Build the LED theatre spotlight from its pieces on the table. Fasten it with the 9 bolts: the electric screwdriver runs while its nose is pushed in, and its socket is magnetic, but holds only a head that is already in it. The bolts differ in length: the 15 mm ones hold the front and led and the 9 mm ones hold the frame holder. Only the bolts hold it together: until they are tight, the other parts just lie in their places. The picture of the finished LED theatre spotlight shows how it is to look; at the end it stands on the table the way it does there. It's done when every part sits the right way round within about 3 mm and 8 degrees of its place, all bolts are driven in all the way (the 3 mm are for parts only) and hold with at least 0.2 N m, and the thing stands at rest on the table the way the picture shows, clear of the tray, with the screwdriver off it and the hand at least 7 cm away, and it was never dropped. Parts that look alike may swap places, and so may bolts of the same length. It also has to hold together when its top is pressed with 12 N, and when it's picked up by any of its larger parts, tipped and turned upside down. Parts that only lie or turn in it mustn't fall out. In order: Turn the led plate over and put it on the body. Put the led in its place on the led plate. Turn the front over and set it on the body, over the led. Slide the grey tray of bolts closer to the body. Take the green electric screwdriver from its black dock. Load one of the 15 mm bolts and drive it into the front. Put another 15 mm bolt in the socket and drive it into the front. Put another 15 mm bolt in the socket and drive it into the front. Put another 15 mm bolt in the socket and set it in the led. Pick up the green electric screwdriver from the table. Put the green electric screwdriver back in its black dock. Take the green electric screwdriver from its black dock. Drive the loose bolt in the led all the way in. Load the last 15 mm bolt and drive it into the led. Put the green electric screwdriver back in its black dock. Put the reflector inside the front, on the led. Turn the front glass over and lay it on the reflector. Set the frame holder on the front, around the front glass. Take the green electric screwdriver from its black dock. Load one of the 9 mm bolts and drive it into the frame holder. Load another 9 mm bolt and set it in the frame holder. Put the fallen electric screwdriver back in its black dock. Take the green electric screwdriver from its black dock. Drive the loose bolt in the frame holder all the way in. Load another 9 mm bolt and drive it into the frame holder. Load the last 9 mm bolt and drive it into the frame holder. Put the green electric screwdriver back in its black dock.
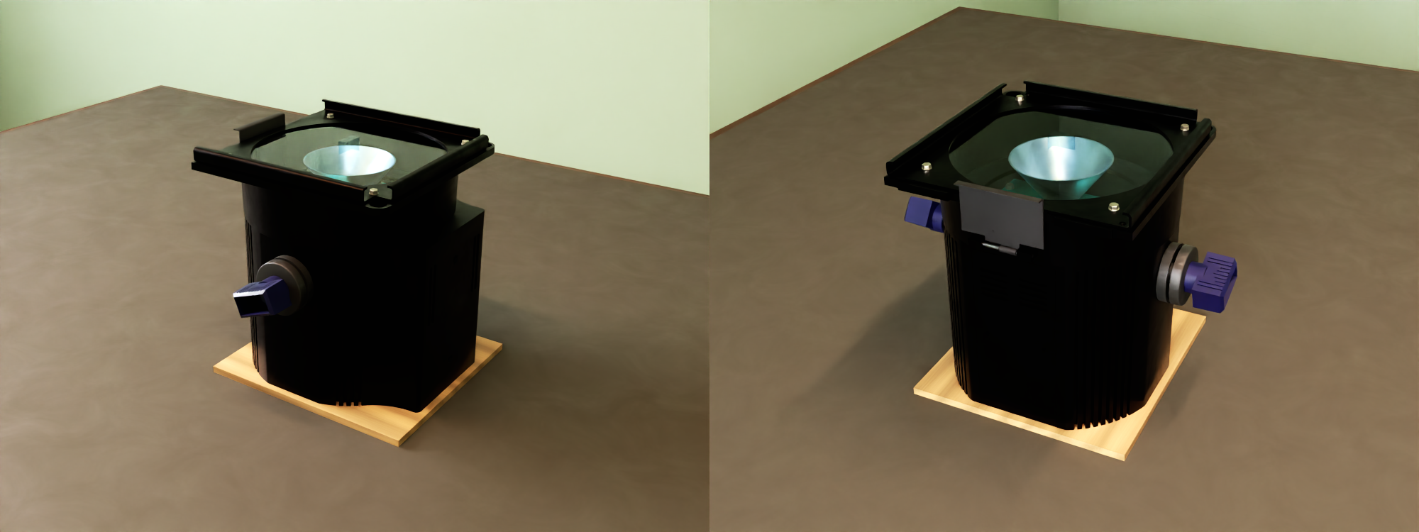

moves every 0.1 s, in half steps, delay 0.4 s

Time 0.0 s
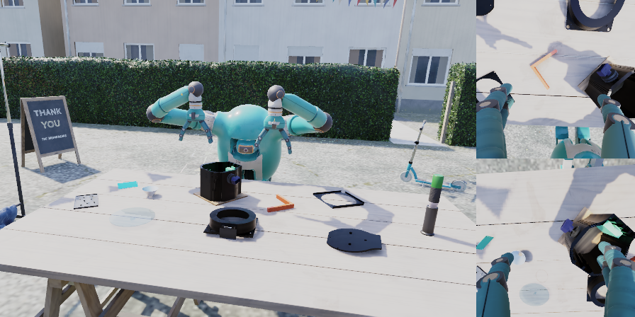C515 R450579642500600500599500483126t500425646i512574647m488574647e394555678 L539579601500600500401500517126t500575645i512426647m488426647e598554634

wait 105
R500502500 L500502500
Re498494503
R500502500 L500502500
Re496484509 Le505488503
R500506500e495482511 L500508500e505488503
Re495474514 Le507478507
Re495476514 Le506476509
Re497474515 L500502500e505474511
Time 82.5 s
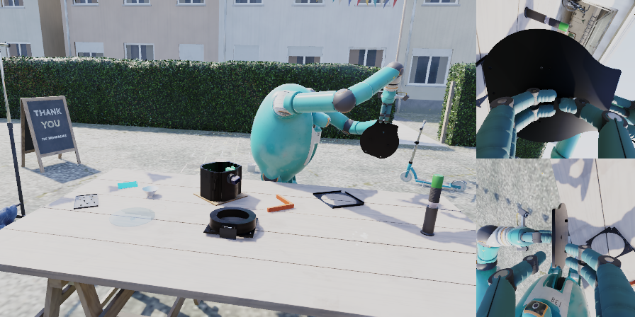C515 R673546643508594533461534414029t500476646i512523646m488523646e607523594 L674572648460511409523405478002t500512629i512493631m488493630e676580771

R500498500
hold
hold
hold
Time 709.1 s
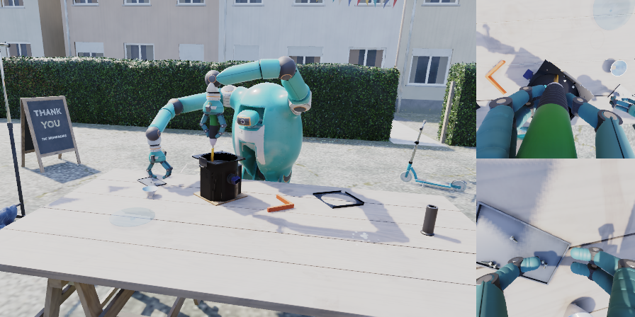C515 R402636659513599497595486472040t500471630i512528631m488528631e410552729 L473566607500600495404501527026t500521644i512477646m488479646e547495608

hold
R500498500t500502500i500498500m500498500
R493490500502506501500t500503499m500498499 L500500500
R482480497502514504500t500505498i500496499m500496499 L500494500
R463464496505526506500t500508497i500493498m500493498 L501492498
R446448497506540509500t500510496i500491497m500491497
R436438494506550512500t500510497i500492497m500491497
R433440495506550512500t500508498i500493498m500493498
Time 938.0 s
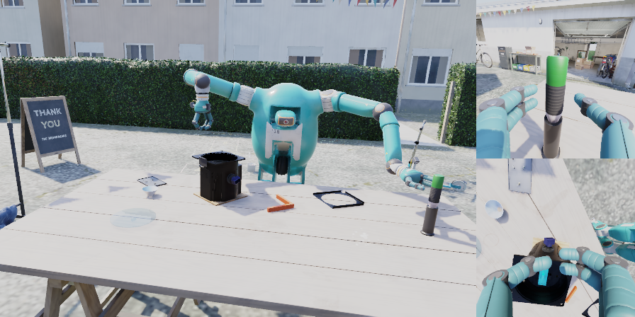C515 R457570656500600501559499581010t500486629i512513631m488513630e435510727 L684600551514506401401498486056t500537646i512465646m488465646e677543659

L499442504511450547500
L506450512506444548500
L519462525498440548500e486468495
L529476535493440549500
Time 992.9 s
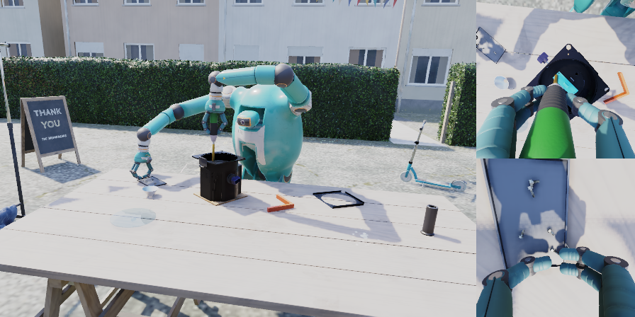C515 R375640669492599494431490428010t500486629i512513631m488513630e410560737 L473567631496600501599504488026t500522644i512478646m488478646e545502604

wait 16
L501498498
hold
hold
hold
hold
hold
Li500516494
hold
hold
hold
hold
hold
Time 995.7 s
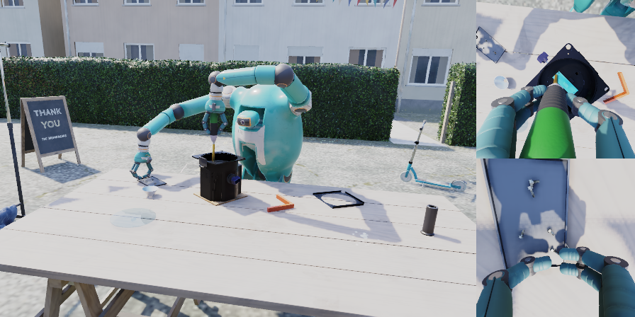C515 R375640669492599494431490428010t500486629i512513631m488513630e410560737 L473567631496600501599504488026t500522644i512479646m488478646e545502604

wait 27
L500498500
L500500500i500515495
L500504500
L502506501
L502504501
hold
hold
hold
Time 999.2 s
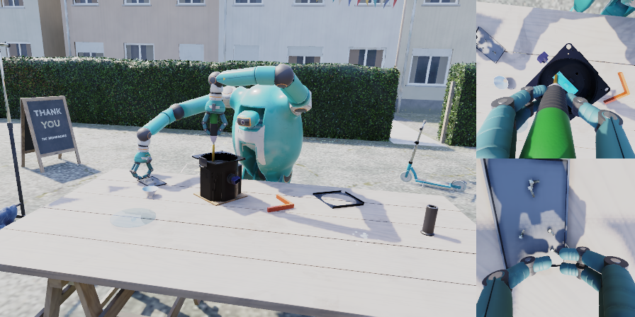C515 R375640669492599494431490428010t500486629i512513631m488513630e410560737 L473568631496600501599504488026t500522644i512479646m488478646e545502604

hold
hold
hold
hold
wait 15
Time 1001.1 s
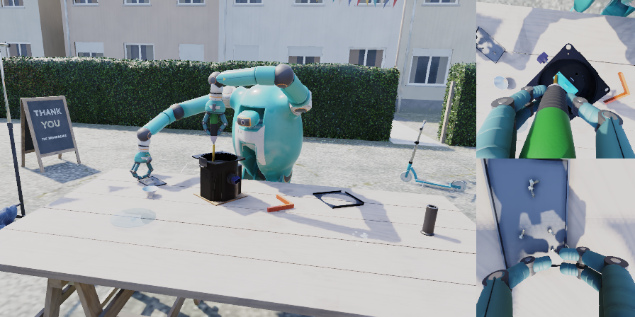C515 R375640669492599494431490428010t500486629i512513631m488513630e410560737 L473568631496600501599504488026t500522644i512479646m488478646e545503604

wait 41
L501504498
L501506498
L501508498
L501508498
L501508498
hold
L500506500
hold
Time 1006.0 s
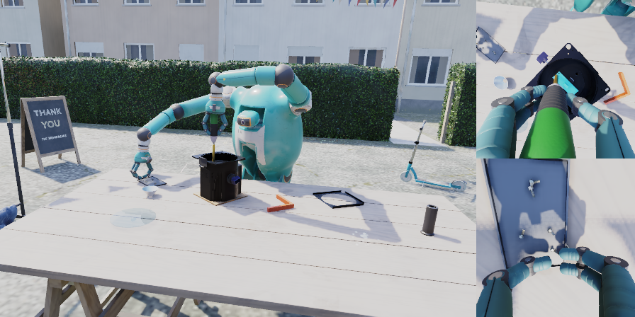C515 R375640669492599493431490428010t500486629i512513631m488513630e410560737 L473568631496600501599504488026t500522644i512479646m488478646e545503604

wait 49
Lm500515495
hold
hold
hold
hold
hold
hold
hold
hold
hold
hold
hold
hold
hold
hold
hold
hold
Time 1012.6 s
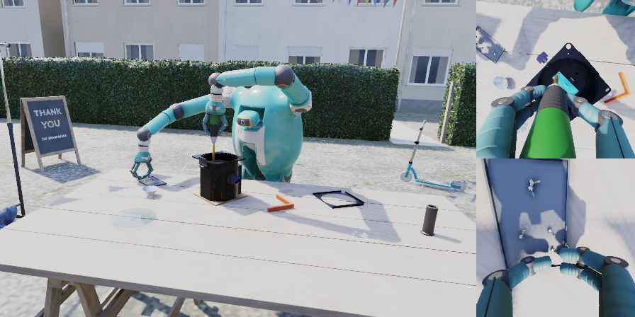C515 R375640669492599494431490428010t500486629i512513631m488513630e410560737 L473569631496600501599504488026t500522644i512479646m488478646e545503604

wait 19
L500506500
L500510500
hold
hold
L501508498
Li500516494
hold
L500508500
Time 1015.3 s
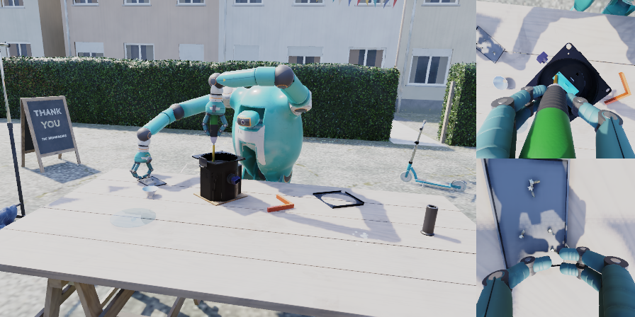C515 R375640669492599493431490428010t500486629i512513631m488513630e410560737 L473569631496600501599504488026t500522644i512479646m488478646e545503604

hold
hold
hold
L501508498
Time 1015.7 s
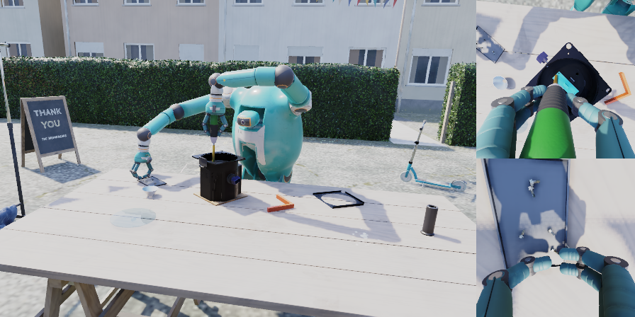C515 R375640669492599494431490428010t500486629i512513631m488513630e410560737 L473569631496600501599504488026t500522644i512479646m488478646e545503604

hold
hold
hold
hold
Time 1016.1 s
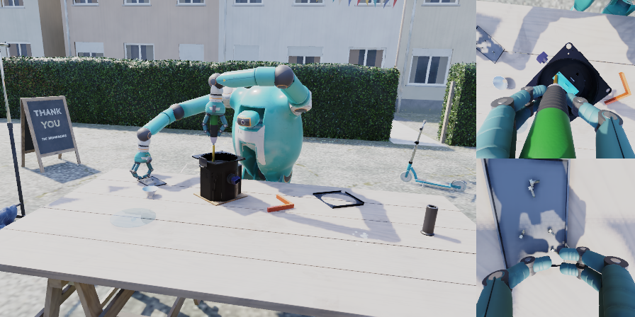C515 R375640669492599494431490428010t500486629i512513631m488513630e410560737 L473569631496600501599504488026t500522644i512479646m488478646e545503604

hold
L501508498
Li500515495
L500508500
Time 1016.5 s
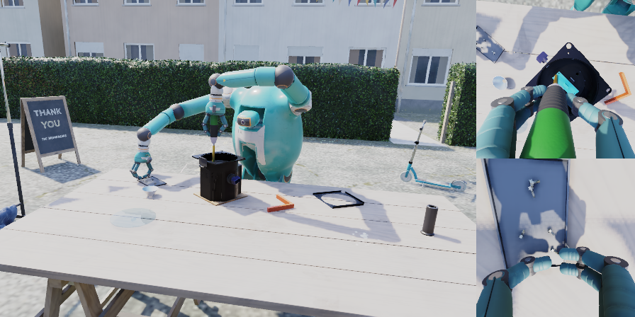C515 R375640669492599494431490428010t500486629i512513631m488513630e410560737 L473570631496600501599504488026t500522644i512479646m488478646e545503604

hold
hold
hold
L500508500
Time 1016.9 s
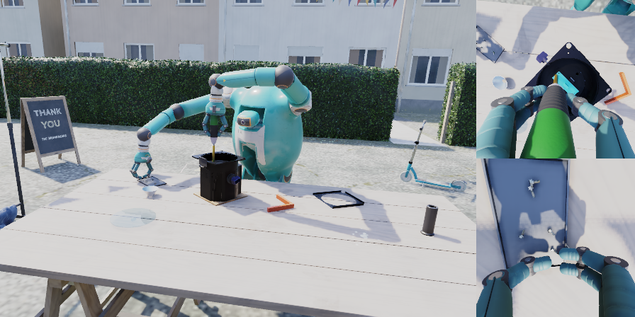C515 R375640669492599493431490428010t500486629i512513631m488513630e410560737 L473570631496600501599504488026t500522644i512479646m488478646e545504604

hold
hold
hold
L500508500
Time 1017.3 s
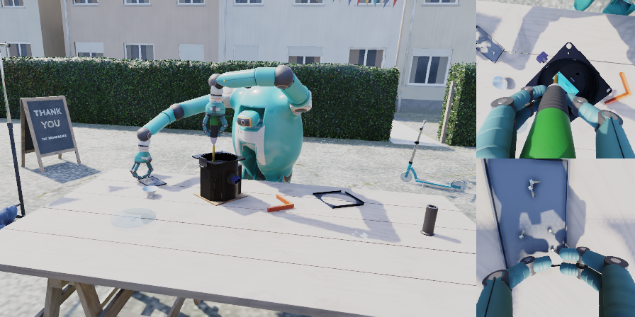C515 R375640669492599494431490428010t500486629i512513631m488513630e410560737 L473570631496600501599504488026t500522644i512479646m488478646e545504604

hold
hold
hold
hold
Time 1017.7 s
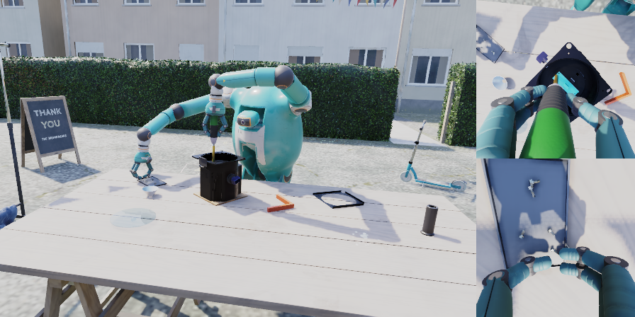C515 R375640669492599493431490428010t500486629i512513631m488513630e410560737 L473570631496600501599504488026t500522644i512479646m488478646e545504604

hold
L500508500
hold
hold
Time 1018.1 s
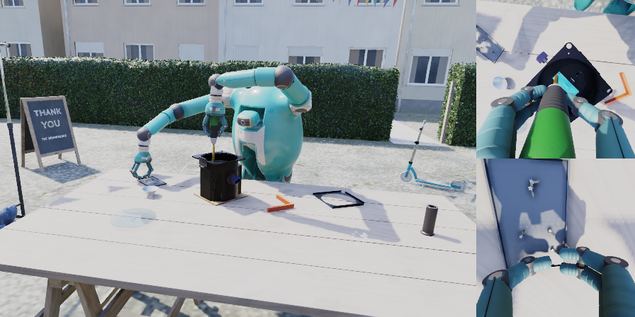C515 R375640669492599493431490428010t500486629i512513631m488513630e410560737 L473570631496600501599504488026t500522644i512479646m488478646e545504604

hold
hold
hold
hold
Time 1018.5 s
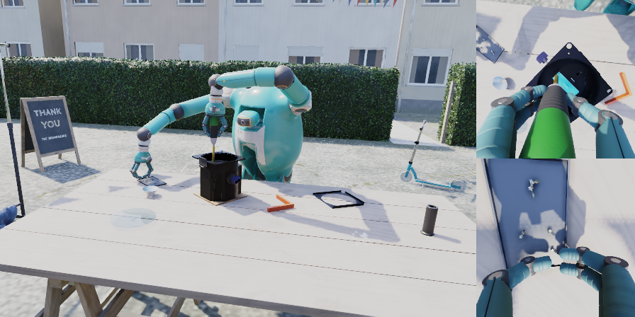C515 R375640669492599493431490428010t500486629i512513631m488513630e410560737 L473570631496600501599504488026t500522644i512479646m488478646e545504604

L501508498
hold
hold
Lm500516495
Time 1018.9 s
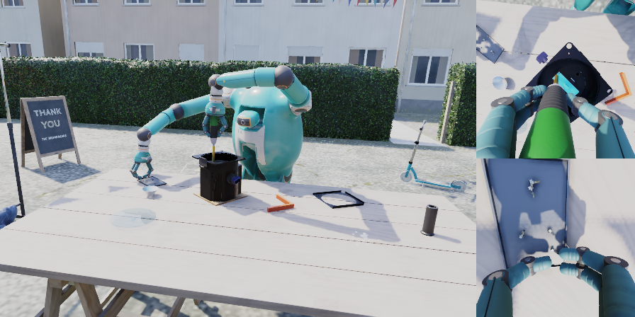C515 R375640669492599493431490428010t500486629i512513631m488513630e410560737 L473570631496600501599504488026t500522644i512479646m488478646e545504604

hold
hold
hold
hold
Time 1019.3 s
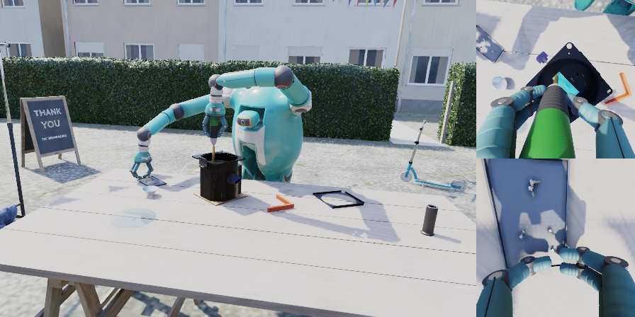C515 R375640669492599493431490428010t500486629i512513631m488513630e410560737 L473571631496600501599504488026t500521644i512478646m488478646e545504604

hold
hold
hold
hold
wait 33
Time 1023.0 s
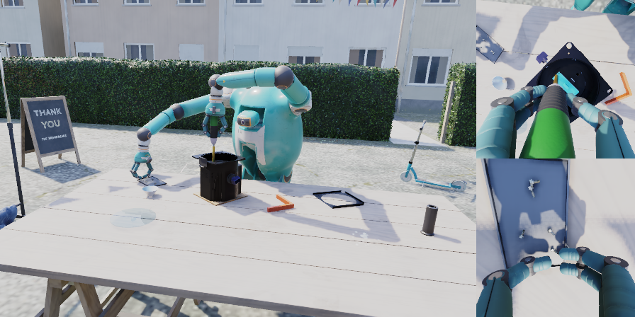C515 R375640669492599493431490428010t500486629i512513631m488513630e410560737 L473571631496600501599504488026t500521644i512478646m488478646e545504604

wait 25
R500506500500498500500
R501514498500494500500
R501518498
R500514500
R499510502
R502508501500498500500 L500506500m500516494
R502508501
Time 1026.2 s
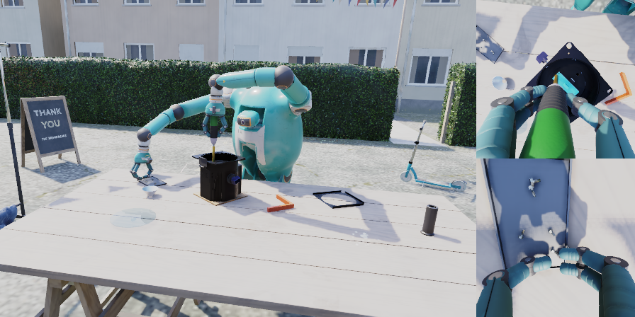C515 R375642668492599493433490427010t500486629i512513631m488513630e411561737 L473571631496600501599504488026t500521644i512478646m488478646e545504604

Rm500501501
Rt500501501i500499501m500500501
Rt500501500
R500508500t500503499i500498500m500498500
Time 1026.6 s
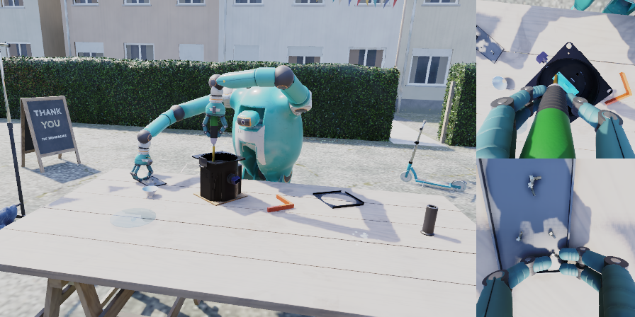C515 R375643668492599493434489426009t500486629i512513630m488512630e411562736 L473571631496600501599504488026t500521644i512478646m488478646e545504604

Rt500504498i500497499m500497499
Rt500504498m500497499
R502502501t500503499i500498499m500497500
R500504500t500502499
Rt500502500i500498500m500498500
R500500500 L500498500
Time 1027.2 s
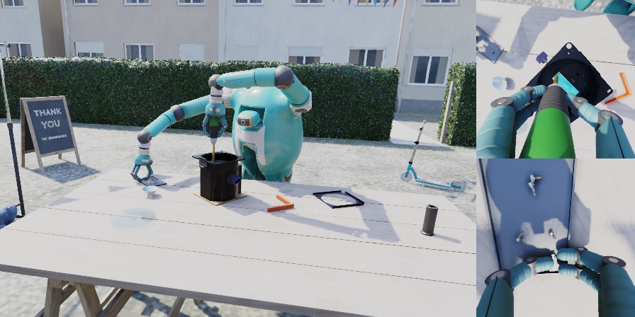C515 R375644668492599493434489426003t500490628i512510629m488510629e411562736 L473571631496600501599504488026t500521644i512478646m488478646e545504604

Rt500502500
Rt500502500i500498500m500499500 L498502499
Rm500498500
Rt500502500
